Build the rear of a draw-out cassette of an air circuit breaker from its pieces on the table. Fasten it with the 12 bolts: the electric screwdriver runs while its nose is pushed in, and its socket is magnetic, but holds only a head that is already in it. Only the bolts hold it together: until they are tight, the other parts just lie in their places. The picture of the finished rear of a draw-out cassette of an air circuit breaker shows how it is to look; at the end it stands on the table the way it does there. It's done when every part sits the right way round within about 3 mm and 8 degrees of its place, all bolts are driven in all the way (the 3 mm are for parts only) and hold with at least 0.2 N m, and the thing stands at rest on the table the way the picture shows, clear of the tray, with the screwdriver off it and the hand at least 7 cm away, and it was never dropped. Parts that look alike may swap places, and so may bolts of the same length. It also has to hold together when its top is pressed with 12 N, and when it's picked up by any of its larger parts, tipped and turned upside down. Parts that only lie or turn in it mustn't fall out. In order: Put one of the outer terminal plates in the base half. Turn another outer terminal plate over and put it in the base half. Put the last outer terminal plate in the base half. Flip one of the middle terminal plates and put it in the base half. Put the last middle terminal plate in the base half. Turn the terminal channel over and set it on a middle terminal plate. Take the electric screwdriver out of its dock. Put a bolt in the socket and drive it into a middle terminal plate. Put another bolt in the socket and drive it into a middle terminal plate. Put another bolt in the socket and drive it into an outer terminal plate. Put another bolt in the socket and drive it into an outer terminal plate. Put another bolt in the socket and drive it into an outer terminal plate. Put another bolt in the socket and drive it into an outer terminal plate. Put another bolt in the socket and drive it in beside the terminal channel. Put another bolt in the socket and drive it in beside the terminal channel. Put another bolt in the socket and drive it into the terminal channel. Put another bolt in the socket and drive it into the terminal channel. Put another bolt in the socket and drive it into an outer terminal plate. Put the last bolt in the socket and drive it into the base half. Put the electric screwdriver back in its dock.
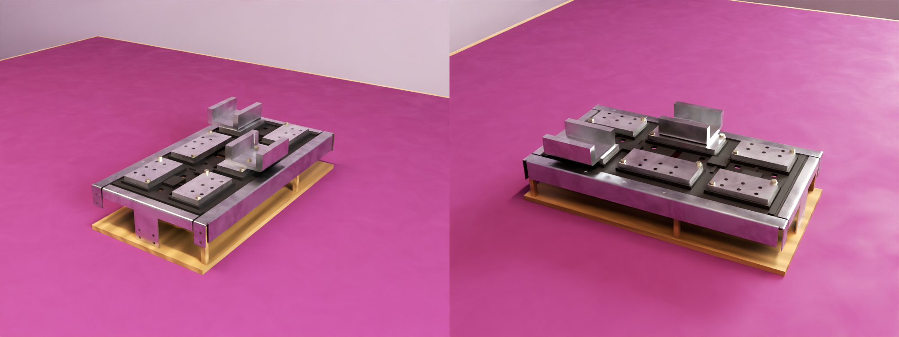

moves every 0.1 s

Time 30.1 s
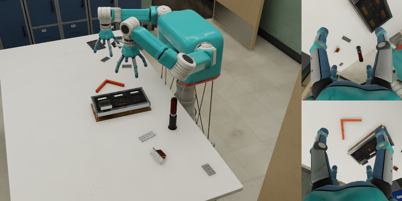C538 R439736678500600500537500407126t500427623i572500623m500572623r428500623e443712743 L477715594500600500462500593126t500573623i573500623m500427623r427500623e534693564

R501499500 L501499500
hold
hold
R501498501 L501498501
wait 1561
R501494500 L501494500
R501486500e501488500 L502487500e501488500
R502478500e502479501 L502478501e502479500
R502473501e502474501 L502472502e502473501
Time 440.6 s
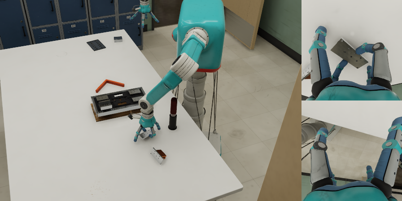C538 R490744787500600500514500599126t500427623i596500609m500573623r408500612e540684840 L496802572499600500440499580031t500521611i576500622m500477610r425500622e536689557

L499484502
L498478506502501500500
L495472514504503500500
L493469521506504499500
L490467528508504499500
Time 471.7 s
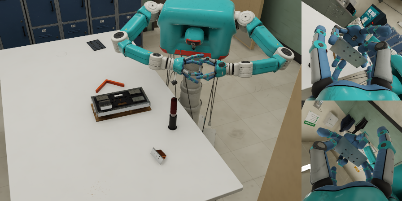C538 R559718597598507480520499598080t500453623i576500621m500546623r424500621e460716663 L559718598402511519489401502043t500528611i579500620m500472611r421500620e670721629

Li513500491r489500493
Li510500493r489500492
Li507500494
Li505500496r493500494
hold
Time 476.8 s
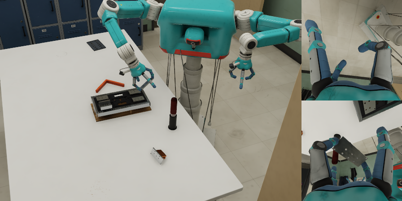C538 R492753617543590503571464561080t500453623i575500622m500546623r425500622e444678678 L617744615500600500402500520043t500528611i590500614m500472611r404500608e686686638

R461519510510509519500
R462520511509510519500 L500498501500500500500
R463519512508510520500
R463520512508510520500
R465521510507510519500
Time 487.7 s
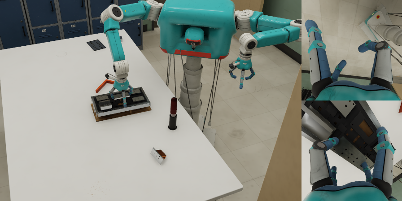C538 R460779626495598520595499532080t500453623i575500622m500546623r425500622e449682671 L617744615500600500402500520043t500528611i590500614m500472611r404500608e686686638

R501500500
R501503500
R501506500
R501508500501500500500
R501510499
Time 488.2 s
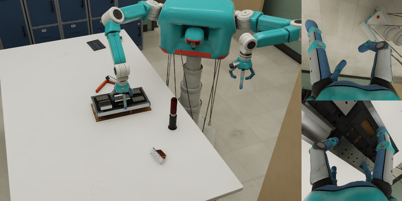C538 R461784626494598521595499532080t500453623i575500622m500546623r425500622e450685669 L617744615500600500402500520043t500528611i590500614m500472611r404500608e686686638

R501510500
R501508501500500501500
R500506501
R500505501500500500500
R500504501
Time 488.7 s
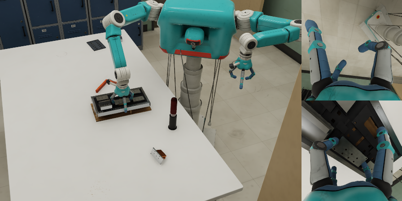C538 R461789626493597522595499532080t500453623i575500622m500546623r425500622e451689668 L617744615500600500402500520043t500528611i590500614m500472611r404500608e686686638

R500502500
R500500500
hold
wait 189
R500499501
hold
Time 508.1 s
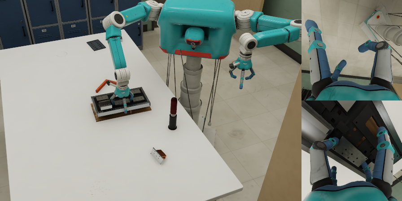C538 R461790625493597521595499532080t500453623i575500622m500546623r425500622e452690667 L617744615500600500402500520043t500528611i590500614m500472611r404500608e686686638

hold
R500498500
hold
R500498501
hold
hold
hold
hold
hold
hold
hold
hold
hold
hold
Rt500522496
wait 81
Rt500517497m500475495
Rt500506500m500491500
Rt500499500m500501500
Rt500498500m500502500
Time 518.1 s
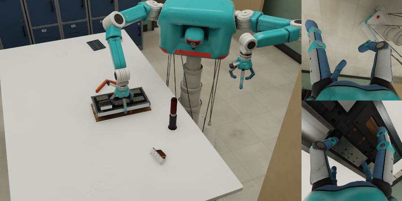C538 R460790625493597522595499532082t500451624i575500622m500547623r425500622e451690667 L617744615500600500402500520043t500528611i590500614m500472611r404500608e686686638

Rt500497500m500503500
Rt500497500m500503500
Rt500496500i510500495m500508500r490500495
Ri515500491r486500492
Rt500497500i515500491r485500491
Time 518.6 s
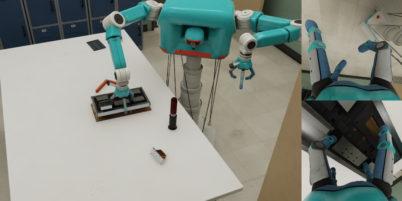C538 R460790625493597522595499532094t500447624i583500619m500554624r417500619e451690667 L617744615500600500402500520043t500528611i590500614m500472611r404500608e686686638

Ri512500491r488500491
Rt500498500i508500494
Ri505500496r495500496
Rr497500497
Ri501500499
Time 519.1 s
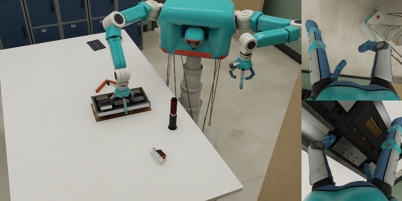C538 R460790625493597522595499532098t500444624i596500609m500556623r404500609e451690667 L617744615500600500402500520043t500528611i590500614m500472611r404500608e686686638

hold
Rr497500497
Ri501500499r497500497
Ri502500498
Rr497500497
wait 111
R500497500
R500495500
R501491500
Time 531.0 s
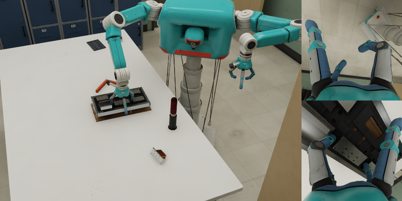C538 R460789625493597522595499532098t500444624i595500610m500556623r407500611e451690667 L617744615500600500402500520043t500528611i590500614m500472611r404500608e686686638

R501485501
R500479501
R500472502
R501467504500498500500
R504465506500494499500
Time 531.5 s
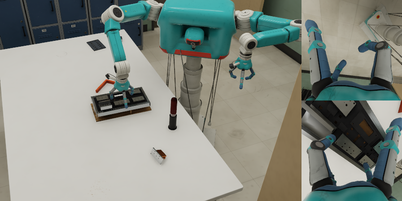C538 R461777626493597521594499533098t500444624i595500610m500556623r407500611e450681671 L617744615500600500402500520043t500528611i590500614m500472611r404500608e686686638

R507465510499489497500
R511468514498483495500
R514471517497478495500
R517473518496474494500
R518475519496472494500
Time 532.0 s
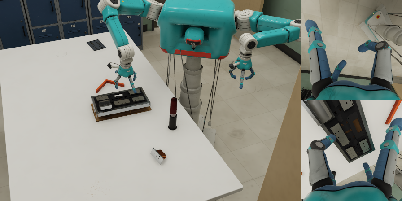C538 R467761633495599514577495564098t500444624i595500610m500556623r407500611e444670681 L617744615500600500402500520043t500528611i590500614m500472611r404500608e686686638

R518476520496472495500
R518476521496472495500
R518475521496472496500
R516476519495473496500
R514479517496476497500
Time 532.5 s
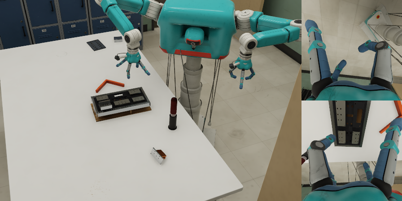C538 R477749643498600504533497594098t500444624i595500610m500556623r407500611e439664693 L617744615500600500402500520043t500528611i590500614m500472611r404500608e686686638

R511483514497481498500
R508488509498488499500
R505492505499493499500
Re501496502
hold
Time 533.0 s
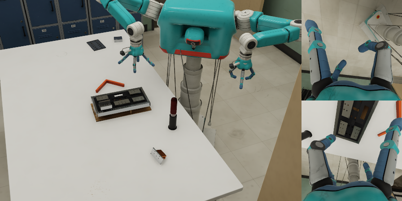C538 R481744647500600500512500599098t500444624i595500610m500556623r407500611e438662698 L617744615500600500402500520043t500528611i590500614m500472611r404500608e686686638

R500498501
hold
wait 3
B500499498
R499499502 L499498500 B500499494
R497498505500501500500 L496498499500501500500 B500499487
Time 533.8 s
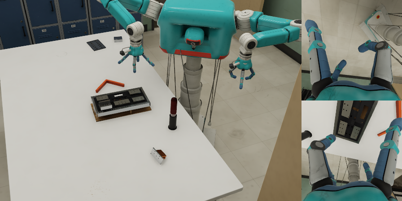C538 R480744647500600500513500599098t500444624i595500610m500556623r407500611e438661699 L616744614500600500402500520043t500528611i590500614m500472611r404500608e685686638

R494498508500502500500 L491498498500502500500 B500499480
R492498511499503500500 L488498498500503500500 B500498473
R492499512500503500500 L488498497500503500500 B500497467
R492499511500503500500 L487499497500503500500 B500496461
R492499510500503500500 L487499497500503500500 B501495456
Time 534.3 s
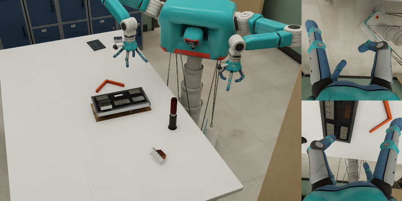C538 R471744662500600500528500596098t500444624i595500610m500556623r407500611e435662719 L600743609500600501406500535043t500528611i590500614m500472611r404500608e671687622

R492499510500503500500 L487499498499503500500 B501494450
R493499510500503500500 L488498499499503500500 B501492446
R494498510 L489498500500502500500 B501491441
R493498510500502500500 L488499501500502500500 B501488438
R494499509 L489499502 B500487435
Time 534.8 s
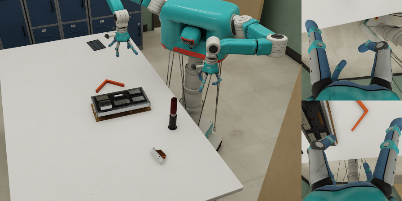C538 R459744690500600500552500585098t500444624i595500610m500556623r407500611e438664754 L570743604500600500419500558043t500528611i590500614m500472611r404500608e642688600

R495498509500502500500 L490498503500502500500 B500484431
R495498510 L491498504 B500482429
R495499509500501500500 L491499505500501500500 B500480427
R496499508 L492499505500501500500 B500477425
R498498508 L494498505 B500474425
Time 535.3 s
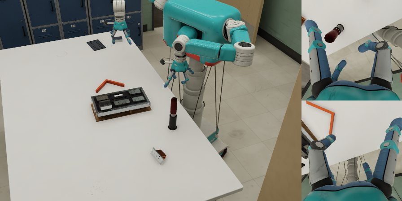C538 R455744727500600499577500564098t500444624i595500610m500556623r407500611e457666796 L532743611500600500442500581043t500528611i590500614m500472611r404500608e599689582

R496499505 L496498505 B499472430
R497499502 L499499504 B499469428
R498498505 L498499505 B499466425
R497499507 L496499507 B499463430
R496499504 L500498505500499500500 B498460437
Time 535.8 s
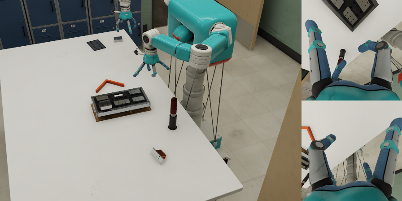C538 R462744764500600499593500536098t500444624i595500610m500556623r407500611e489667827 L498743628500600500471500596043t500528611i590500614m500472611r404500608e550689578

R496498499501499500500 L504498501500498501500 B498457441
R496498499501498500500 L504499500e502496500 B498454440
R497499504e501500501 L500499505 B498452438
R498499506 L500498506 B499450439
R501498506 L500498506500500500500 B500448432
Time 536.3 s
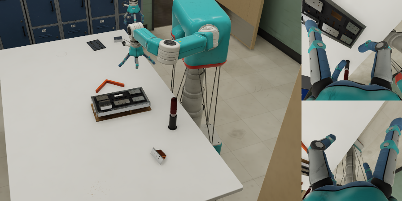C538 R474744787500600500599500515098t500444624i595500610m500556623r407500611e518667840 L480743647500600500493500600043t500528611i590500614m500472611r404500608e517687585

R504499509500501500500 L498499509500501500500 B503446430
R503499508 L498498508 B506444435
R496499501500499500500 L502498501500499500500 B508442454
R486498490500496500500 L507499487500496500500 B508440470
R483497486500494500500 L510499481500494500500 B507439478
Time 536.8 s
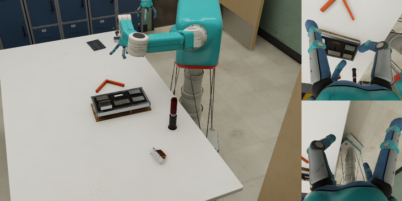C538 R493744809500600500600500490098t500444624i595500610m500556623r407500611e550667848 L465743672500600500517500599043t500528611i590500614m500472611r404500608e484687602

R484498490500495500500 L508499486500495500500 B506438484
R488499494500496500500 L507498491500496500500 B505437489
R491499495500497501500 L506498492500497500500 B505435496
R492498494500497501500 L505499491500497500500 B504435499
R494498496500498500500 L506498493500497500500 B503434506
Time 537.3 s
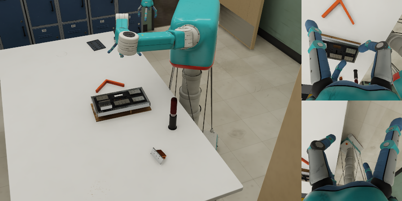C538 R494744812500600500599500488098t500444624i595500610m500556623r407500611e553666846 L462744675500600500519500598043t500528611i590500614m500472611r404500608e474687604

R494498495500498500500 L506498493500498500500 B503433509
L504499495500499500500 B509434500
R503499502500501500500 L500499502500500500500 B521434498
R497501503500500500500 L497499503 B529435514
R488500495500498499500e490495494 L498500493500498499500 B525436520
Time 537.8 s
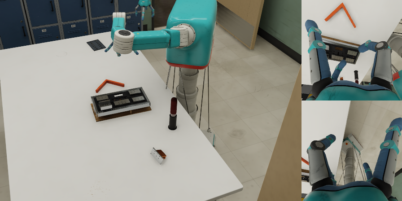C538 R487744815500600500599500488098t500444624i595500610m500556623r407500611e547666848 L455743679500600500519500598043t500528611i590500614m500472611r404500608e466687606

R490497489500497500500 L504499486500497500500 B512436523
R498495489500497501500 L511496486500497501500 B504436533
R499496489501497501500 L511496487500497501500 B500438524
R504499498500501500500 L501499499500501500500 B499442511
R500502500499501500500 L495500501 B501442533
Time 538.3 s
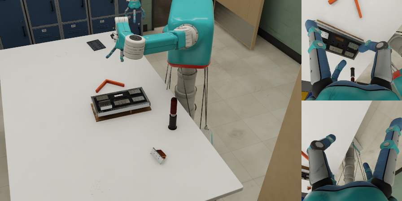C538 R472744802500600500600500503098t500444624i595500610m500556623r407500611e525664844 L462743663500600500504500600043t500528611i590500614m500472611r404500608e482686593

R492499490500497500500 L504499489500498500500 B501442550
R488497479501495500500 L513498478500494500500 B500444560
R491497479501496500500 L512499481501495500500 B499448552
R498499491 L504498492500499500500 B500450547
R502500500499501500500 L498498499 B501452545
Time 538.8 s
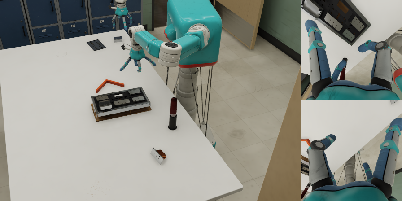C538 R452744772500600500594500534098t500444624i595500610m500556623r407500611e490663828 L485743636500600500473500596043t500528611i590500614m500472611r404500608e525685576

R503499500 L497498499500501500500 B501454541
R504498501500502500500 L496499499500502500500 B502456533
R506498507500503500500 L492499503500503500500 B502458518
R506499515500504500500 L487498508500504500500 B503458512
R507499515500504500500 L488498507500504500500
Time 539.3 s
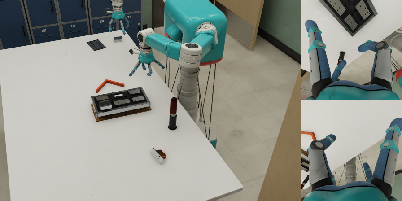C538 R449744762500600500591500542098t500444624i595500610m500556623r407500611e479663822 L494743629500600500464500593043t500528611i590500614m500472611r404500608e543686575

R508498515500504500500 L488498508500505500500
R507498511500503500500 L492498507
hold
R500498499 L502499499
R499498497 L503499498
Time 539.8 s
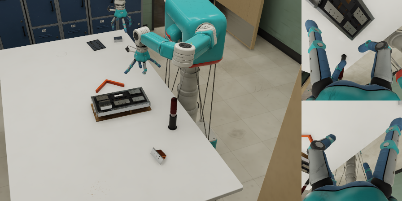C538 R452744767500600500593500537098t500444624i595500610m500556623r407500611e483664827 L489743632500600500470500595043t500528611i590500614m500472611r404500608e537687577

R499499498500499500500
hold
hold
hold
B500500499
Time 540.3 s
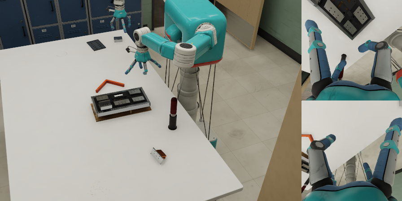C538 R451744766500600500592500538098t500444624i595500610m500556623r407500611e482664826 L490743632500600500469500595043t500528611i590500614m500472611r404500608e538687577

R501499501
hold
R498499496500499500500 L502499497500499500500
R497499495
R502498499 L503498500
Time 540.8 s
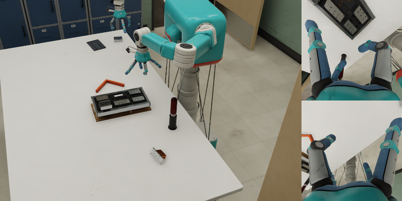C538 R451744765500600500592500538098t500444624i595500610m500556623r407500611e482664826 L490744631500600501469499595043t500528611i590500614m500472611r404500608e539687577

R504498503 L501498503
R501499503
L498500500
R501499501500501500500 L500499500500501500500
L501498501
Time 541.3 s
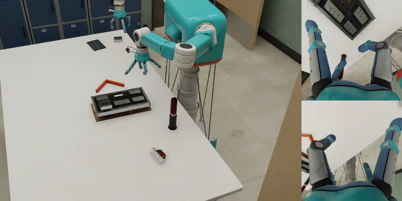C538 R451744766500600500593500538098t500444624i595500610m500556623r407500611e482664826 L490744632500600501469500595043t500528611i590500614m500472611r404500608e538687577

R502498501
hold
hold
hold
hold
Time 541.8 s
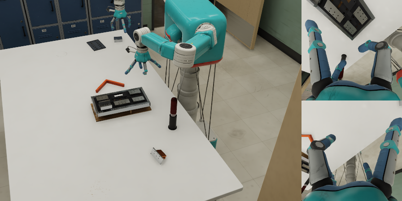C538 R451744766500600500593500538098t500444624i595500610m500556623r407500611e483664826 L490744632500600500470500595043t500528611i590500614m500472611r404500608e538687577

hold
hold
Li505500496m500500501
Lt500505505m500495505
Lt500519512m500481512
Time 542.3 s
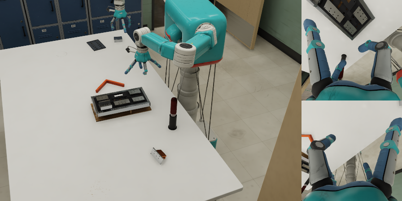C538 R451744766500600500593500538098t500444624i595500610m500556623r407500611e483664826 L490744632500600500470500595045t500529612i592500612m500471612r404500608e538687577

Lt500530513i504500497m500470513
Lt500536507m500465508
Lm500475502
Lt500515498i502500498m500484498
hold
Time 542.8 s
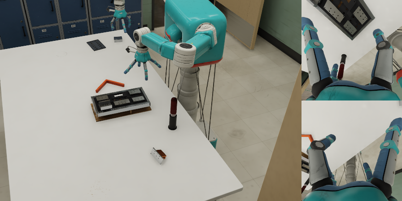C538 R451744766500600500593500538098t500444624i595500610m500556623r407500611e483664826 L490744632500600500470500595125t500570624i595500610m500431624r404500608e538687577

Lt500503499
hold
hold
hold
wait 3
L501498500500499500500
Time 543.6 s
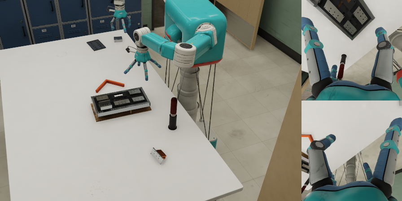C538 R451744766500600500593500538098t500444624i595500610m500556623r407500611e483664826 L490744632500600500470500595126t500573623i595500610m500428623r404500608e538687577

L502498497500496500500
L503498492500492500500t500499500
L504499485500486500500
L505500479500481500500t500498501m500502501
L506501474500475500500t500499500m500501500
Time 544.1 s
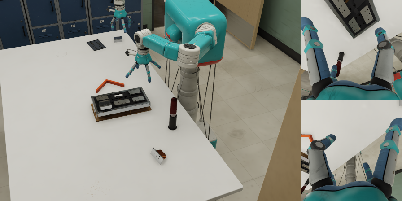C538 R451744766500600500593500538098t500444624i595500610m500556623r407500611e483664826 L491744626500600501451500587126t500572623i595500610m500428623r404500608e543687575

L507502471500471500500
L508501471500470500500t500495501i501500499m500507502r501500501
L508500471500470500500t500489503i498500502m500515504r503500502
L507501471499470500500t500483503i496500504m500524504r505500504
L506501471499470500500t500490502i494500505m500514503r505500504
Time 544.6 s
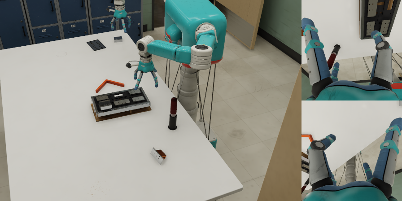C538 R451744766500600500593500538098t500444624i595500610m500556623r407500611e483664826 L494745609500600500412500547106t500561626i593500612m500442627r407500610e556686571

L507501471500470500500t500492501i494500505m500513501r505500504
L508501471500470500500t500510497i505500495m500487496r496500497
L508500471500470500500t500512496i505500496m500483495
L508500471500470500500t500511497i506500495
L508501471499470500500t500504499i504500496e515494500
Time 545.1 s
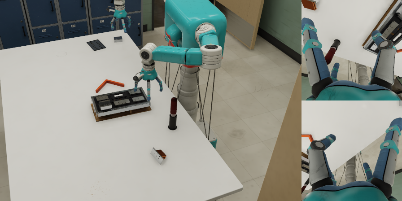C538 R451744766500600500593500538098t500444624i595500610m500556623r407500611e483664826 L498747593500600501400500491117t500566623i594500610m500436624r405500609e566684569

L507501471499470500500t500500499i502500498m500498499
L507500470500471500500t500499500i503500497
L508500469500470500500t500499500i502500498m500501500
L507500469500470500500
L507502470500470500500t500498500i502500498m500501500
